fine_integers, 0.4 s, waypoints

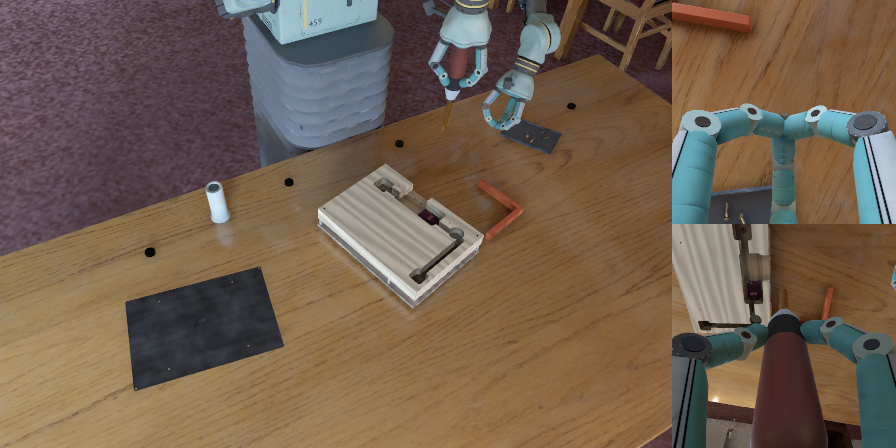R 518 75 370, 1 1 -100, 23 97 1, 26, tips 0 -22 145, 22 11 146, -14 9 143. L 437 320 88, 22 -50 -84, -62 -73 27, 0, tips 0 7 133, 8 -3 133, -6 -4 132. Base. Camera 1208 -554 1002, -56 30 -77, 45 89 1
51829,7520,36969,3613,31098,212,2569,0,-2191,14475,2159,1102,14557,-1368,905,14320,43657,32030,8805,25326,-8221,5270,0,0,741,13285,759,-322,13297,-593,-381,13178,0,0,0

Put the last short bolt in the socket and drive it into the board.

52213,7061,37176,2642,31204,180,1089,-200,104,13284,-854,-711,12454,1141,-683,12418,40992,41219,5028,28236,-9204,2192,2,0,463,13115,259,80,12804,-249,-226,12907,12,-62,0
